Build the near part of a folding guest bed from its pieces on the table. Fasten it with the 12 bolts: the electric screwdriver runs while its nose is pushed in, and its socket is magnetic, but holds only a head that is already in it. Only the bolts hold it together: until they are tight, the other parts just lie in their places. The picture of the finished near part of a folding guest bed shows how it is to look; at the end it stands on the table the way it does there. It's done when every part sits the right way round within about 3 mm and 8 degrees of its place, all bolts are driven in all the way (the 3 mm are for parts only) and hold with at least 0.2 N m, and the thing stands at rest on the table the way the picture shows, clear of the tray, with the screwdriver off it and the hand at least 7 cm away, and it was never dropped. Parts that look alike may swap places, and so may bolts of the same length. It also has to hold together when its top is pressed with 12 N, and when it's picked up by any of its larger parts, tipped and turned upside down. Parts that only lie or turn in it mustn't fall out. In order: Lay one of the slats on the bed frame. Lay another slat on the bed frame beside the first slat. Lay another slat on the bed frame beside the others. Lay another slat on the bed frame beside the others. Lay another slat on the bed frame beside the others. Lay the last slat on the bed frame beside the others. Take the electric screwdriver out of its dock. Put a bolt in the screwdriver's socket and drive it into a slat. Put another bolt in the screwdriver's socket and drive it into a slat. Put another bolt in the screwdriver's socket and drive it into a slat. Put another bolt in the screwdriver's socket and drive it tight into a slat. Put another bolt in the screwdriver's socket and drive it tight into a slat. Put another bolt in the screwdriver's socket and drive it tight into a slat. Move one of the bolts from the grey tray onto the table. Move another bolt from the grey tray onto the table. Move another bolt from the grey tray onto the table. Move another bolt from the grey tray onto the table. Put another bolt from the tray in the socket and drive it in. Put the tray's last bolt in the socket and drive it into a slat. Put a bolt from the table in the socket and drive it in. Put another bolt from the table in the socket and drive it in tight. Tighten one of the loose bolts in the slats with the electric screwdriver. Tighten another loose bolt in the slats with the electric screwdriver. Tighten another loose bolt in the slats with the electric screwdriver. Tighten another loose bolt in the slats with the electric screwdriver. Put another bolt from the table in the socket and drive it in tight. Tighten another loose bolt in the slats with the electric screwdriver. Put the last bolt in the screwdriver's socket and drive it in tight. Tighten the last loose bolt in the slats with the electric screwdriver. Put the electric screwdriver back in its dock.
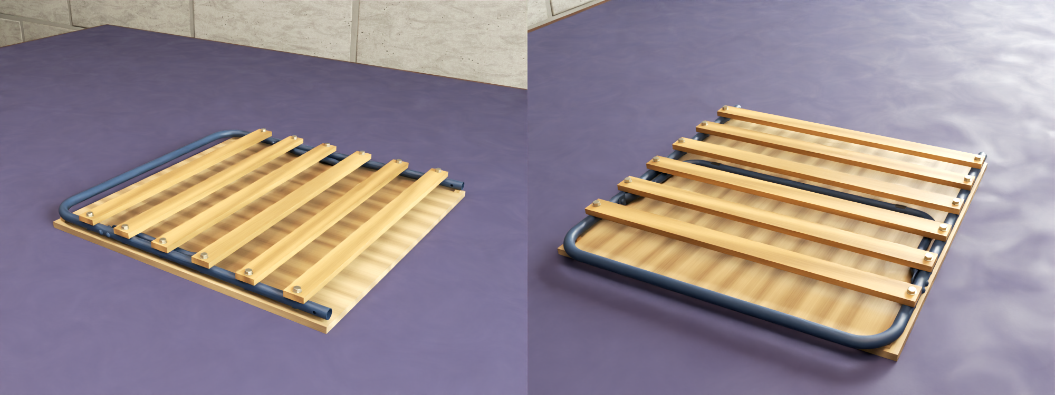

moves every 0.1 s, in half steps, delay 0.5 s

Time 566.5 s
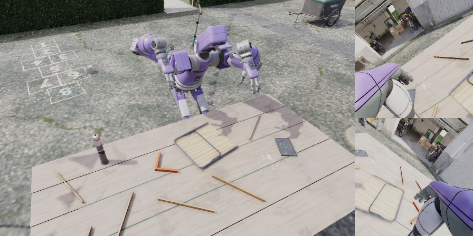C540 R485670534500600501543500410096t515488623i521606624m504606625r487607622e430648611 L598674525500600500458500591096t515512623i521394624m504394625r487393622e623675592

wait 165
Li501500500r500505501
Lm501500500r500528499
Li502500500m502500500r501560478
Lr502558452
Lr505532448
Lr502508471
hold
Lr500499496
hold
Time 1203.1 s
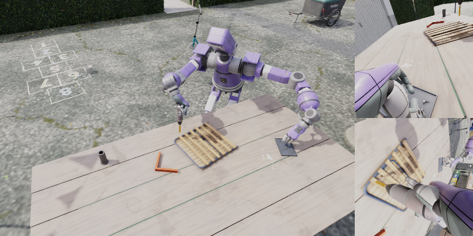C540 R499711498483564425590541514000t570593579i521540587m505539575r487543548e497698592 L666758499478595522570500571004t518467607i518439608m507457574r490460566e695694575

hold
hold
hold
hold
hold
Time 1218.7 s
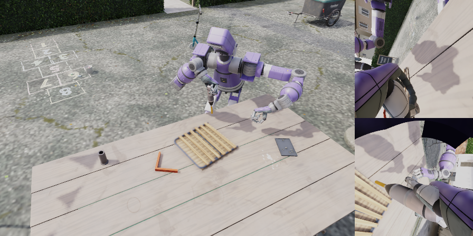C540 R552696524501563423595524521000t570593579i521540587m505539575r487543548e498709593 L619742522458581460571501429000t518459606i519446607m507456567r490458560e697692579

R538536486 L446546508491544528500
R531528492 L447552505493536523500
R525520497 L453550504495524513500
R521514497 L455542504497514508500
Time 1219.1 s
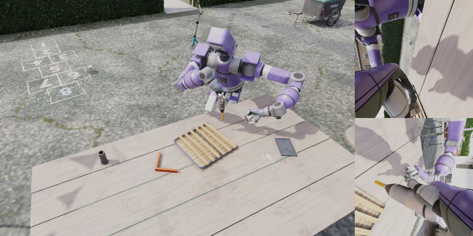C540 R568708519506563422595520524000t570593579i521540587m505539575r488543547e503713591 L607746527428564473537501407000t518459606i519446607m507456567r490458560e691695569

R511508499 L465532501
R504502500 L473526499
L484518499
L490514498500500500500
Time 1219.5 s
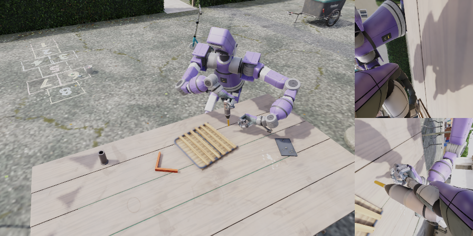C540 R576715516507563422595520524000t570593579i521540587m505539575r488543547e507716590 L595756529412548494507501400000t518459606i519446607m507456567r490458560e678701557

L496508500
hold
hold
Lt501499500
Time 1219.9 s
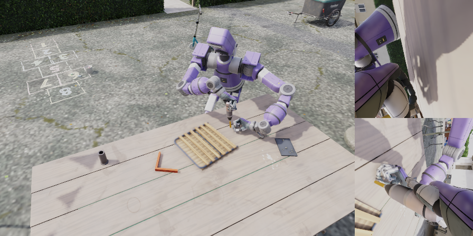C540 R578717516507563422595520524000t570593579i521540587m505539575r488543547e508717590 L588762530411546498503500400000t518459606i519446607m507456567r490458560e673704553

hold
hold
L500500500
L500502500
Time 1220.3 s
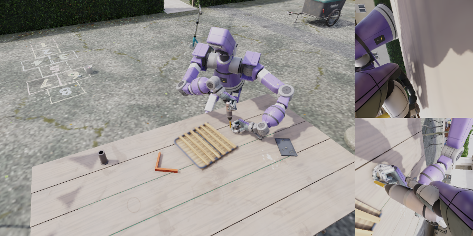C540 R578717516507563422595520524000t570593579i521540587m505539575r488543547e508717590 L587764530411546498503500400000t518459606i519446607m507456567r490458560e672705553

hold
L500502500
L500502500
L500504500
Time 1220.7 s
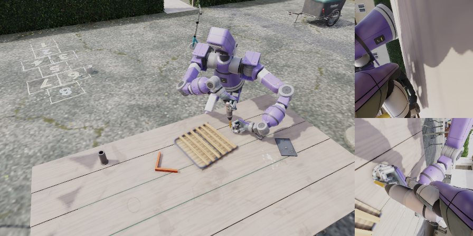C540 R578717516507563422595520524000t570593579i521540587m505539575r488543547e508717590 L587764530411546498503500400000t519459606i519446607m507456567r490458560e672705553

L500500500i500502499
hold
hold
hold
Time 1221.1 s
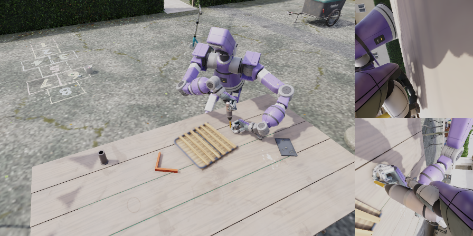C540 R578717516507563422595520524000t570593579i521540587m505539575r488543547e508717590 L587764530411546498503500400000t518459606i519446607m507456567r490458560e672705553

hold
hold
hold
hold
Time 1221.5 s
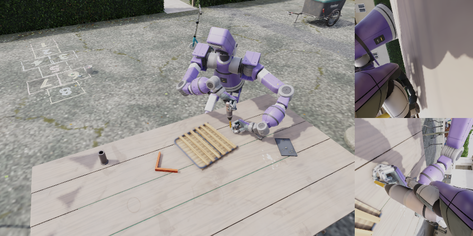C540 R578717516507563422595520524000t570593579i521540587m505539575r488543547e508717590 L587764530411546498503500400000t518459606i519446607m507456567r490458560e672705553

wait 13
Lt500499499
hold
hold
hold
hold
hold
R501500502
R504504505
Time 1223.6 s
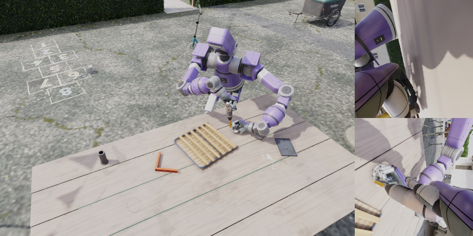C540 R578717516507563422595520524000t570593579i521540587m505539575r488543547e508717590 L587764530411546498503500400000t518459606i519446607m507456567r490458560e672705553

R508508507 L500502500
R509512509
R509512509 Lt500499500
R507510506 L498502501
R505508502
R503506501 L500500500
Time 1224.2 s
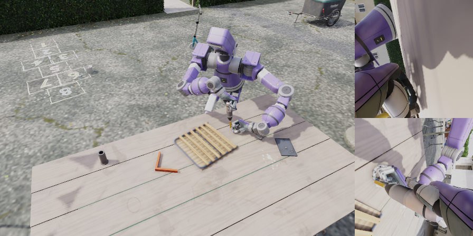C540 R579719516507563422595520524000t570593579i521540587m505539575r488543547e509717590 L587764530411546498503500400000t518459606i519446607m507456567r490458560e672705553

R501504502
R501502502
hold
R500500500
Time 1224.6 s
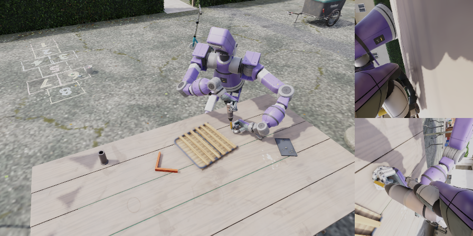C540 R581721517507563422595520524000t570593579i521540587m505539575r488543547e509719591 L587764530411546498503500400000t518459606i519446607m507456567r490458560e672705553

R500502500
hold
R500502500
hold
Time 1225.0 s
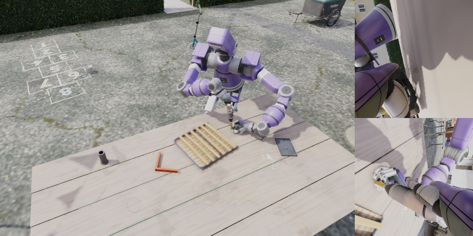C540 R581722517507563422595520524000t570593579i521540587m505539575r488543547e509720591 L587764530411546498503500400000t518459606i519446607m507456567r490458560e672705553

hold
R503500501
hold
hold
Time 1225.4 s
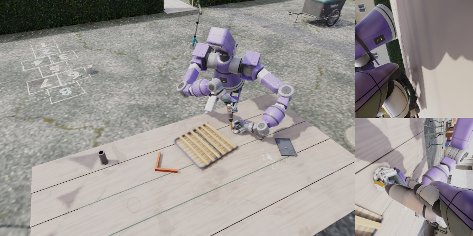C540 R581723517507563422595520524000t570593579i521540587m505539575r488543547e509720591 L587764530411546498503500400000t518459606i519446607m507456567r490458560e672705553

hold
Lt501498499m500500501r500500501
L500502500t501496498i501504498m500500499r500500499
Lm500500497r500499498
